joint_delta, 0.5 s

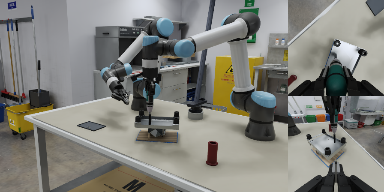R joints -25 -12 147 117 30 70, 429 -213 159, 23 85 -47, 96 -27 0, 2. L joints 32 14 93 107 89 -7, 480 3 222, -1 -1 -100, -62 -79 1, 35. Camera 1437 778 503, -74 -63 -22, -65 76 0

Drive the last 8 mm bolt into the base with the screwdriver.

R500500500500500500498 L527513363377460670490
